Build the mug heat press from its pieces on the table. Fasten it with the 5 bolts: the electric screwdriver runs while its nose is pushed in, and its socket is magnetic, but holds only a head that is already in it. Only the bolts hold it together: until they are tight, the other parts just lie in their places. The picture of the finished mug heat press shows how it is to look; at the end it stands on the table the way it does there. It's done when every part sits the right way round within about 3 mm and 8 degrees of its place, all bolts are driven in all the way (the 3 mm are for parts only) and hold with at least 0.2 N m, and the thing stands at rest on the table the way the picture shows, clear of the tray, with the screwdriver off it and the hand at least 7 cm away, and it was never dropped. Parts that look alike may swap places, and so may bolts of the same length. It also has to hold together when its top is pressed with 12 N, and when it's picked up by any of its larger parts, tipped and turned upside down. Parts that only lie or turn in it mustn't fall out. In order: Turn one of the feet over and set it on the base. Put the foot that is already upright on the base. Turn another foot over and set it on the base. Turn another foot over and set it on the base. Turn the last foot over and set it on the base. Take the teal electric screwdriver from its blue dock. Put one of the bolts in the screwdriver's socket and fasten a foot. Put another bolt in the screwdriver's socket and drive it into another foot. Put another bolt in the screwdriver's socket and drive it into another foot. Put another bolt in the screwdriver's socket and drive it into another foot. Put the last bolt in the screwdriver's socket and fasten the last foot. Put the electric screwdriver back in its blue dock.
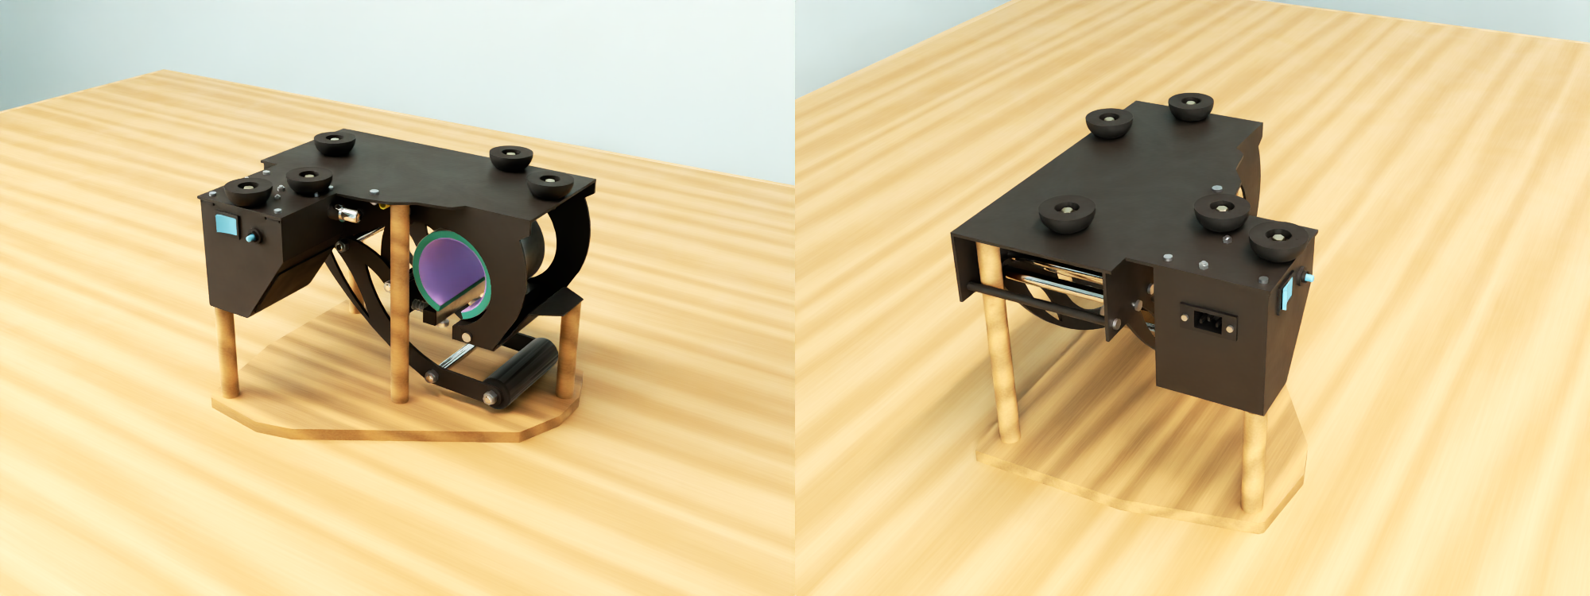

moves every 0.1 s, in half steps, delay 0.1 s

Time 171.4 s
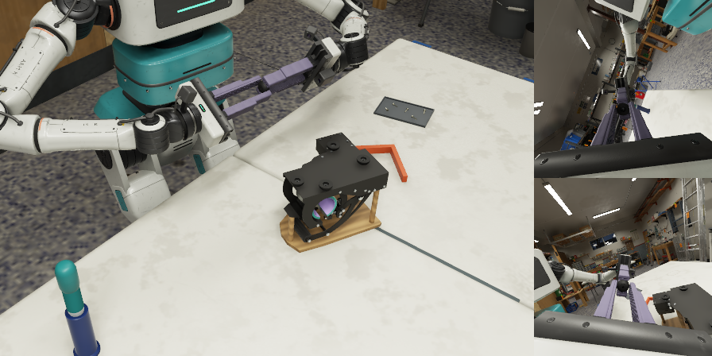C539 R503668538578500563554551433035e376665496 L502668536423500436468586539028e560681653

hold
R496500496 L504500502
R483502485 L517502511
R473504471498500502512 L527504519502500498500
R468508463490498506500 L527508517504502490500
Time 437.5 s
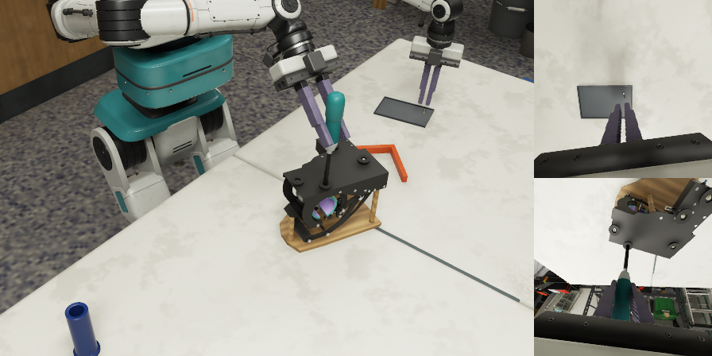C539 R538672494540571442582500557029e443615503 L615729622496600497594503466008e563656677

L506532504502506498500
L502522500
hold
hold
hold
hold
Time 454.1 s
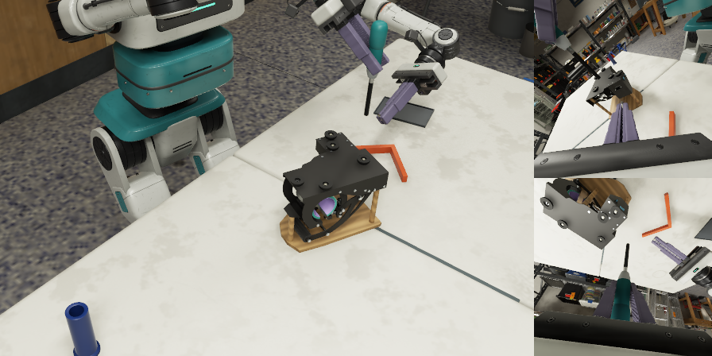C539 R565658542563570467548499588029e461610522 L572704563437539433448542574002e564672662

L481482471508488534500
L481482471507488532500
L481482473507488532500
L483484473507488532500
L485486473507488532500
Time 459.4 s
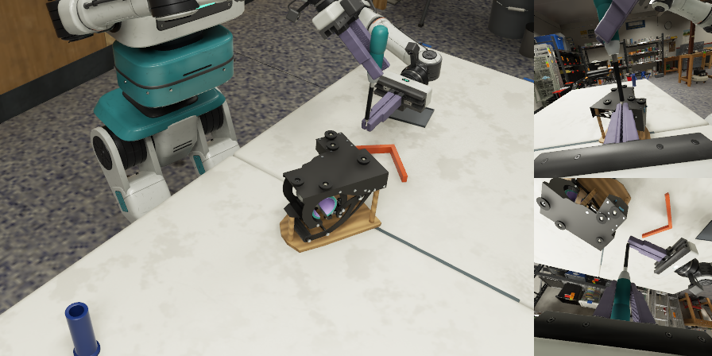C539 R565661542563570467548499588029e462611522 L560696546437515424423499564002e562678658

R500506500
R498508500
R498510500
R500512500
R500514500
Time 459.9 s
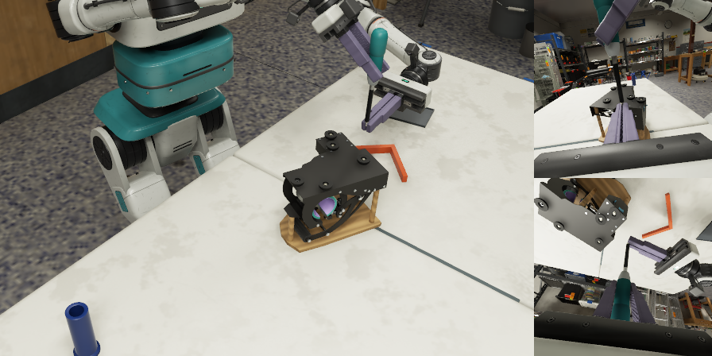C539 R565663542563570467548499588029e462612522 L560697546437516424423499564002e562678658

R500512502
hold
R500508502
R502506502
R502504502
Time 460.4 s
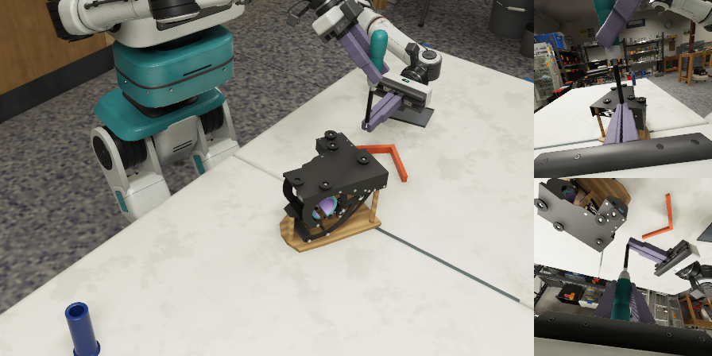C539 R565664542563570467548499588029e462612522 L560697546437516424423499564002e562678658

R502502504
R500500504
R500500502
hold
R500502502
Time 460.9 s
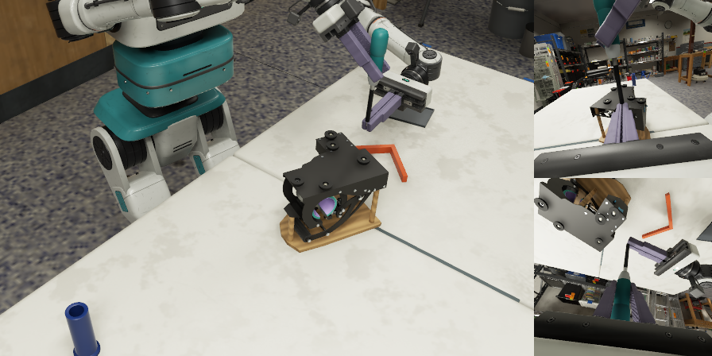C539 R566663542563570466548500588029e462612522 L560697546437516424423499564001e562678658

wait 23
L500496500498500500514
L500498500
hold
hold
hold
hold
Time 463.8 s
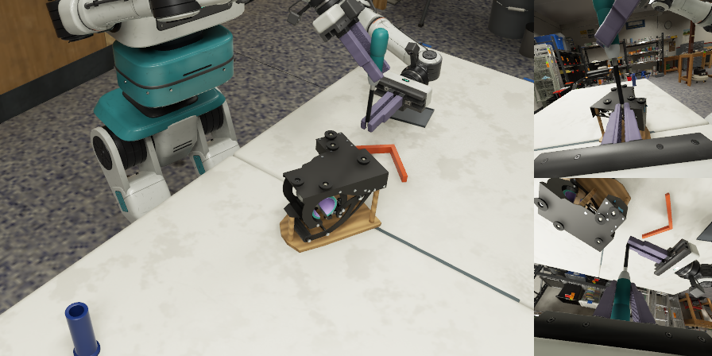C539 R566663543563570467548499588029e462612522 L560696546437515424423500564016e562678658

hold
R494490492 L504502506502500500500
R485478481 L513500515
R466478462500508500500 L517500521
R447492442500516500500 L519500521
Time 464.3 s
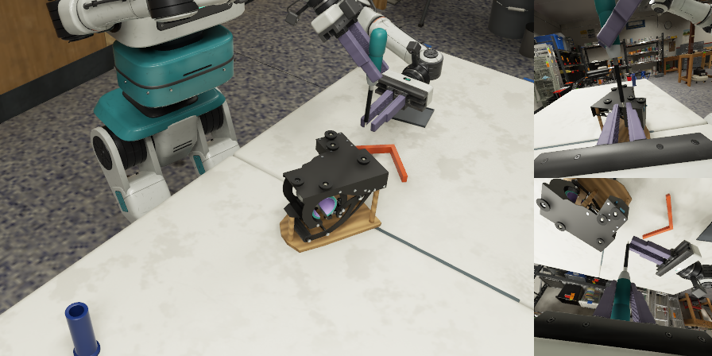C539 R564661541563570467548499588029e461611520 L561696547437516424423499564016e562678659

R437502431500520500500 L515500515
R434504425500524500500
R432502423500524500500
R430504423498524500500
R430504423498524500500
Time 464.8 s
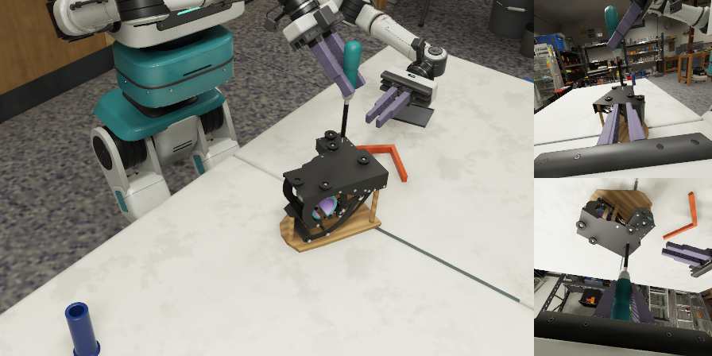C539 R548661522556570456563499578029e449608510 L564696550437516424423499564016e562677660

R433504427500524500500
R435504427500524500500
R435504427498522502500
R445506441500518502500
R462512462500512500500
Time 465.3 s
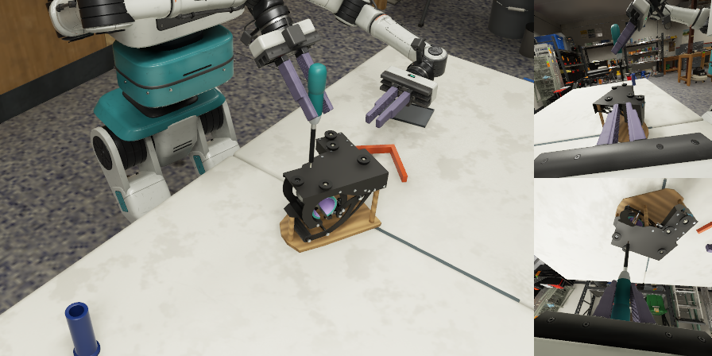C539 R529663502545569444578499562029e435608501 L564696550437516424423499564016e562677660

R481512481500508500500
R494506494
hold
hold
hold
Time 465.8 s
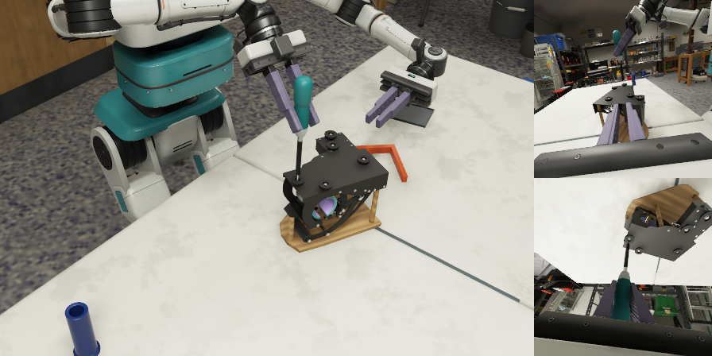C539 R523665496541570441582499557029e432609499 L564696550437516424423499564016e562677660

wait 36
R500498502
R500500506
R500502506
R500504504
R500506502
R500506502
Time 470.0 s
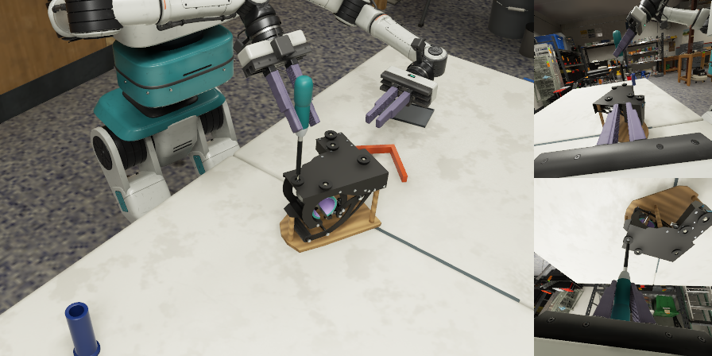C539 R523666497541570441582499557029e432609499 L564696550437516424423499564016e562677660

R500504502
R498504500
R498504500
hold
R500504500
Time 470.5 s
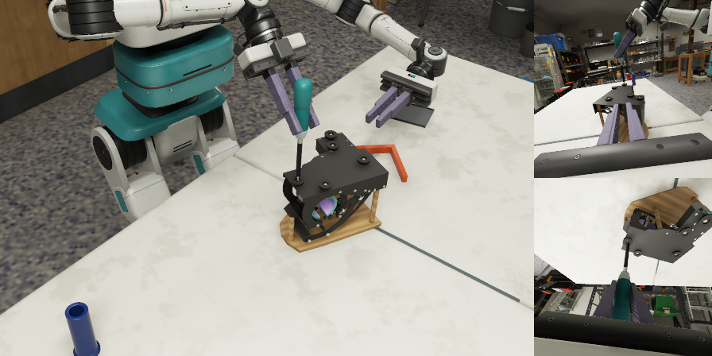C539 R523667497542570441582499557029e433610499 L564696550437516424423499564016e562677660

R500508500
hold
R500498500
hold
hold
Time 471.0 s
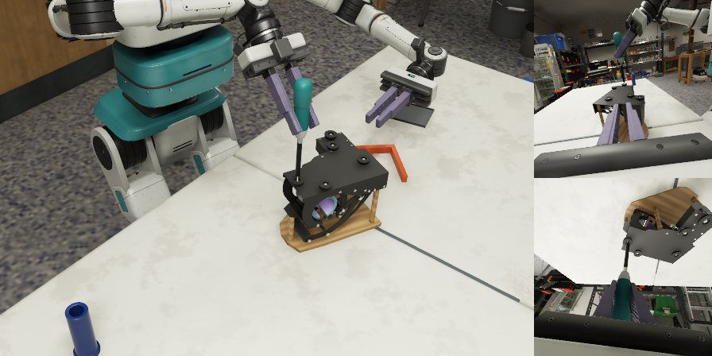C539 R523667497541570441582499557029e433610499 L564696550437516424423499564016e562677660

hold
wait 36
R500498498
R500496496
hold
hold
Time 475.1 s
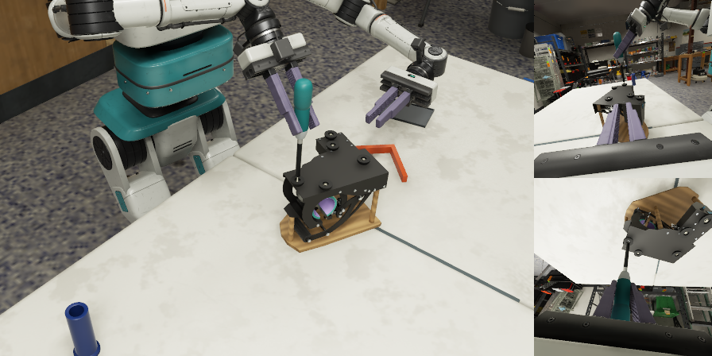C539 R523667497541570441582499557029e432610499 L564696550437516424423499564016e562677660

hold
R500500500
R500502500
hold
R500504502
hold
R498508500500500500500
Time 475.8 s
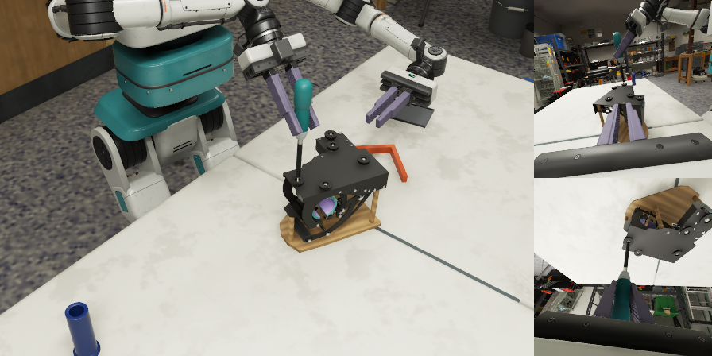C539 R523667497541569441582499557029e433610499 L564696550437516424423499564016e562677660

hold
R500500500500500500500
hold
hold
hold
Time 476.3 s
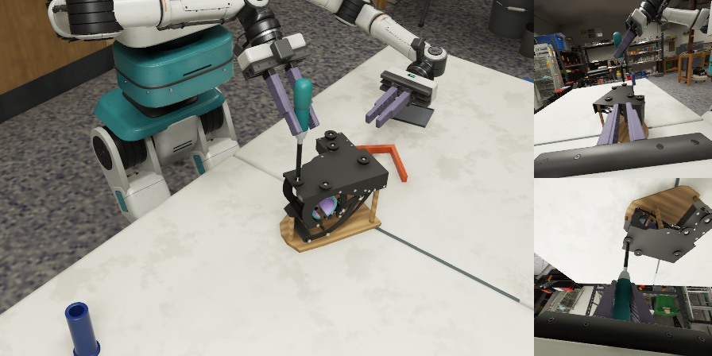C539 R523667497541569441582499557029e433610499 L564696550437516424423499564016e562677660

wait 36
R500500500
R500498502
R498496502
R500494502
R500494500
R500498500500500500500
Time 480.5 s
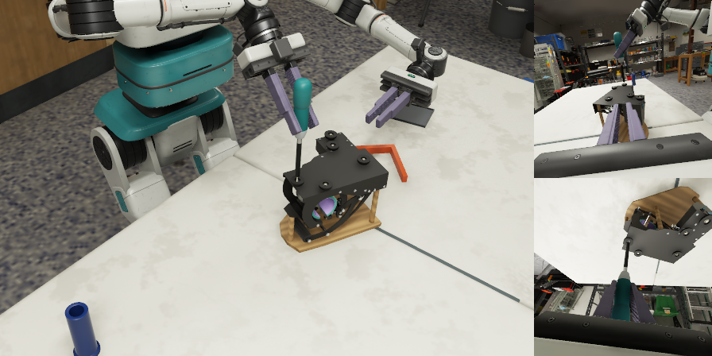C539 R523667497541569441582499557029e433610499 L564696550437516424423499564016e562677660

R500502500
R502504500
R502504500
R500506500
R500508500
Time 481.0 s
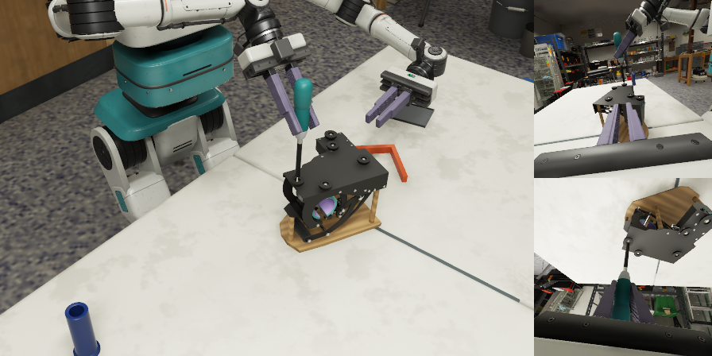C539 R523667497541569441582500557029e433610499 L564696550437516424423499564016e562677660

R500498500
hold
hold
hold
R500498500
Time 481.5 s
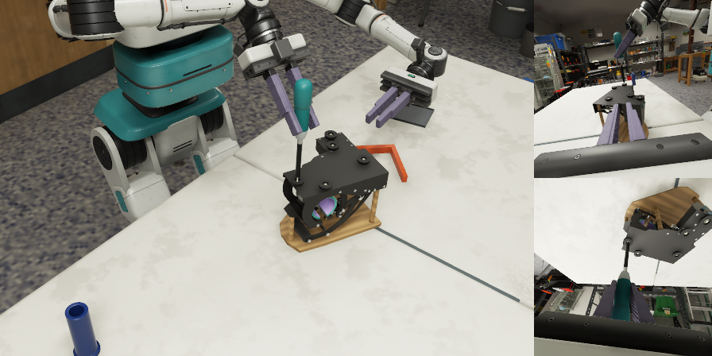C539 R523667497541569441582499557029e433610499 L564696550437516424423499564016e562677660

hold
hold
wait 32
R500496500
R500494500
R500494500
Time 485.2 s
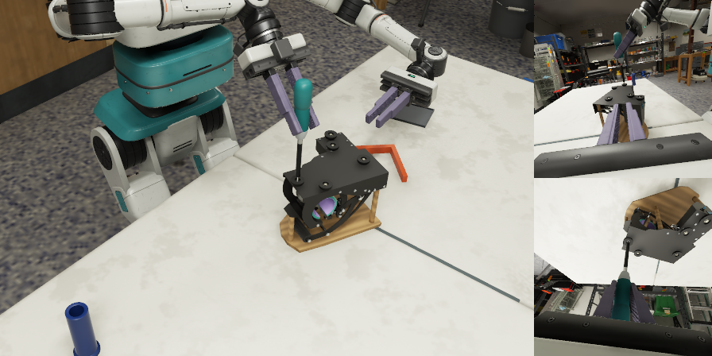C539 R523667497541569441582499557029e433610499 L564696550437516424423499564016e562677660

R498494500
R498498500
R500500502
R502502502
R500504500
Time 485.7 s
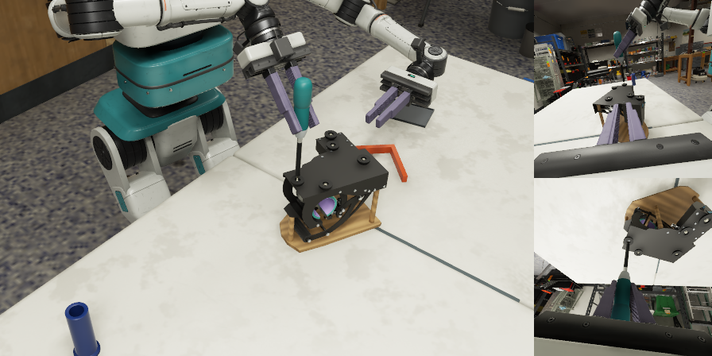C539 R523666497541569441582499557029e433610499 L564696550437516424423499564016e562677660

R500504500
R500502502
R500502502
R500502500
R498502500
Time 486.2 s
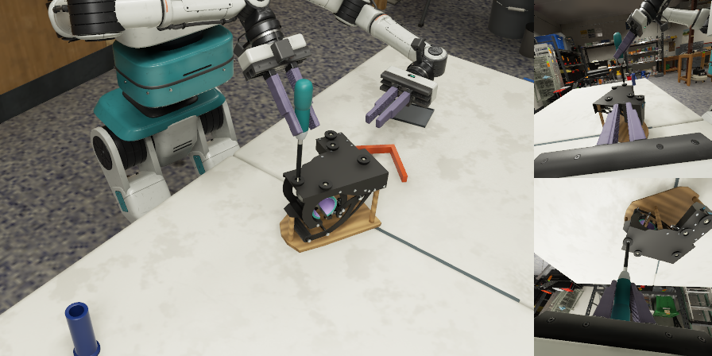C539 R524668497541569441582499557029e433610499 L564696550437516424423499564016e562677660

hold
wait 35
R500498500
R500498496
hold
R500502498
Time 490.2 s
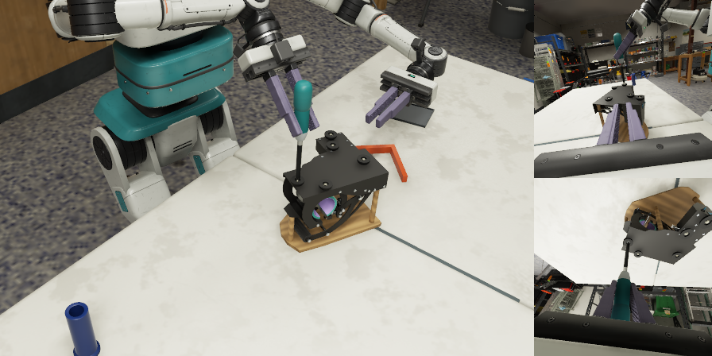C539 R523668497541569441582499557029e433610499 L564696550437516424423499564016e562677660

hold
R500502500
R498502500
R498504502
hold
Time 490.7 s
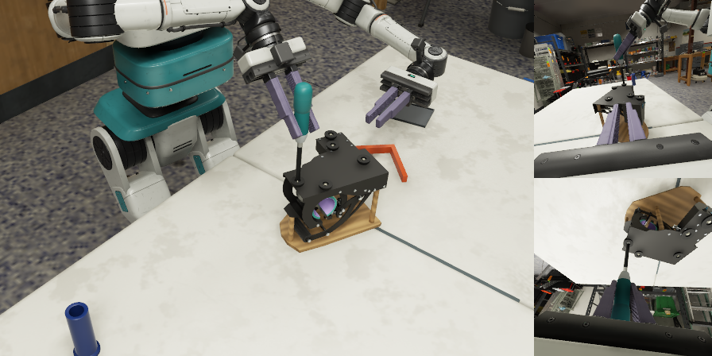C539 R523669496541569441582499557029e433611498 L564696550437516424423499564016e562677660

hold
R500502500
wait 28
R500500500
R500498500
R500496500
R500494500
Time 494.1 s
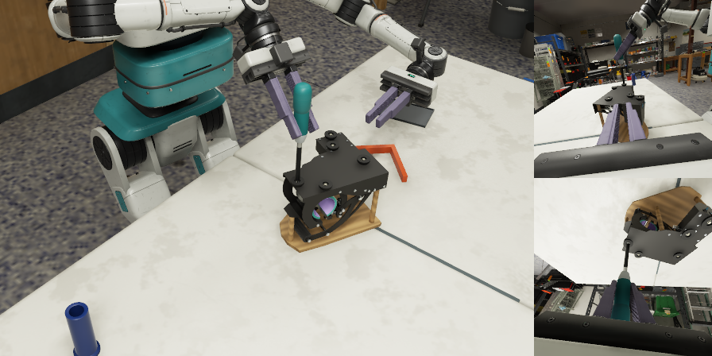C539 R523669497541569441582499557029e433611498 L564696550437516424423499564016e562677660

hold
R500496502
hold
R500500502
R500502500
R500504500
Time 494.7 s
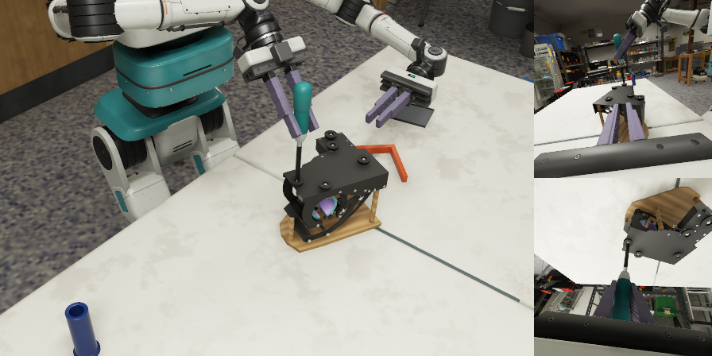C539 R523669497541569441582499557029e433611499 L564696550437516424423499564016e562677660

hold
hold
hold
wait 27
R500508500
R500512500
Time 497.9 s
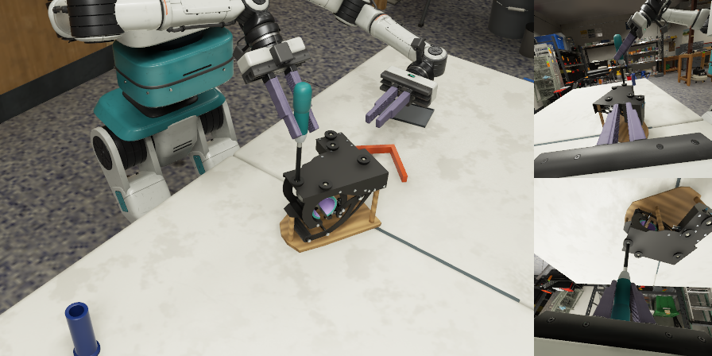C539 R523669497541569441582499557029e433611498 L564696550437516424423499564016e562677660

R500512500
hold
R502510500
hold
R502510498
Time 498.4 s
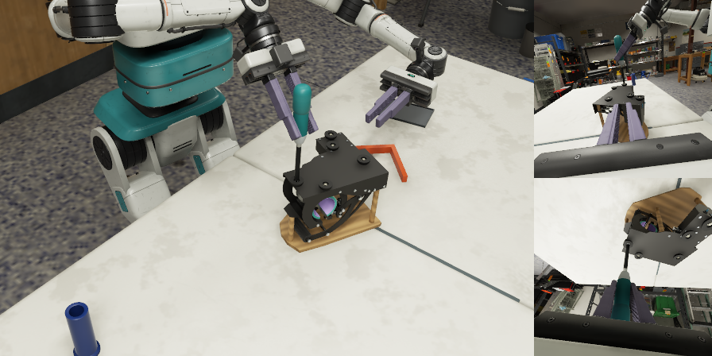C539 R523670497541569441582500557029e433611498 L564696550437516424423499564016e562677660

hold
hold
hold
hold
hold
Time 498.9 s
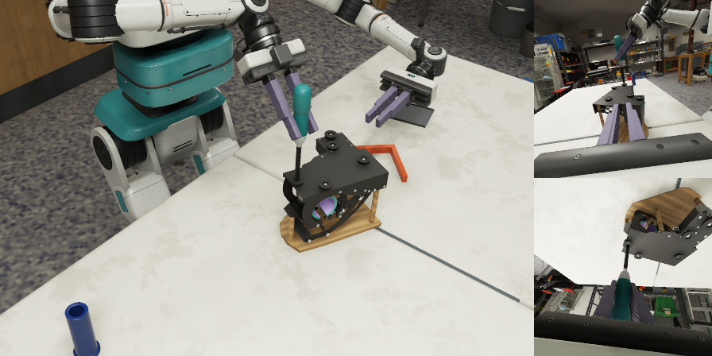C539 R523670497541569441582500557029e433611498 L564696550437516424423499564016e562677660

hold
hold
hold
hold
hold
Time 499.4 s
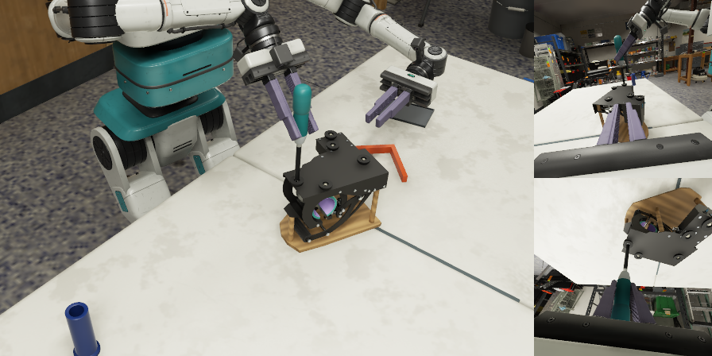C539 R523670497541569441582500557029e433611498 L564696550437516424423499564016e562677660

hold
hold
hold
hold
hold
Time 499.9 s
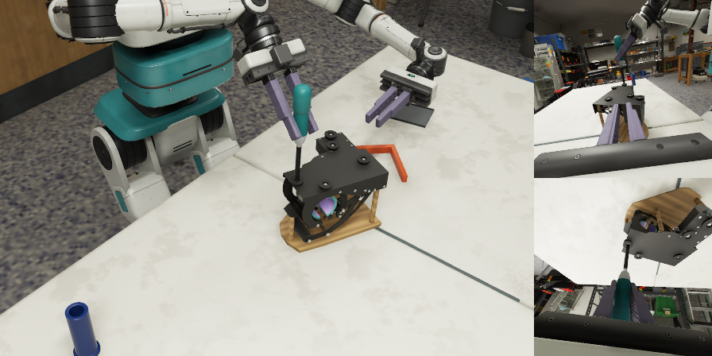C539 R523670497541569441582500557029e433611498 L564696550437516424423499564016e562677660

hold
hold
hold
hold
hold
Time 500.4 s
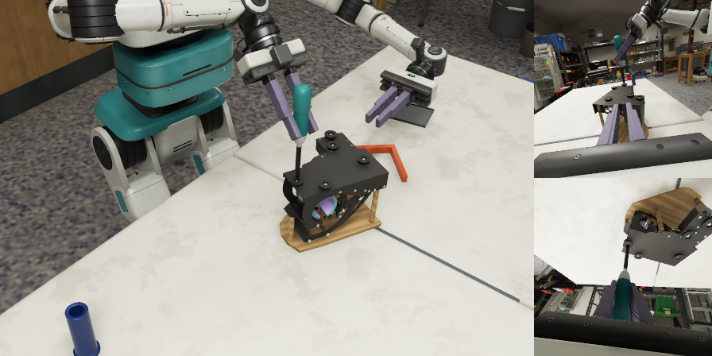C539 R523670497541569441582500557029e433611498 L564696550437516424423499564016e562677660

hold
hold
hold
hold
hold
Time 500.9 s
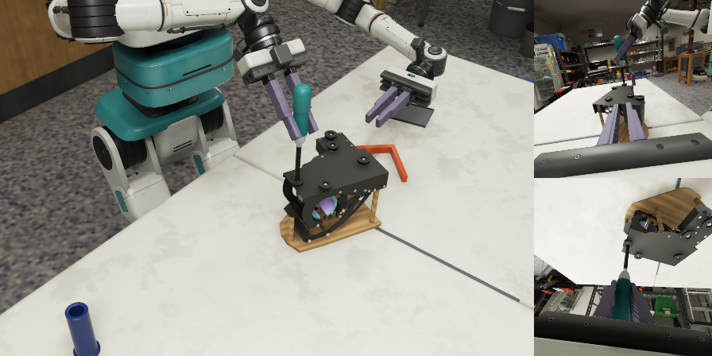C539 R523670497541569441582500557029e433611498 L564696550437516424423499564016e562677660

hold
hold
hold
hold
hold
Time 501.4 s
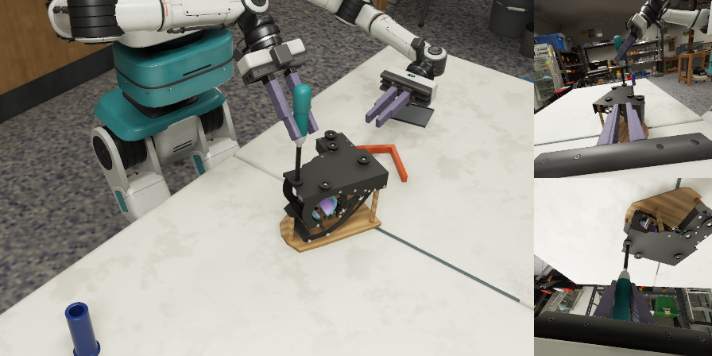C539 R523670497541569441582500557029e433611498 L564696550437516424423499564016e562677660

hold
hold
hold
hold
hold
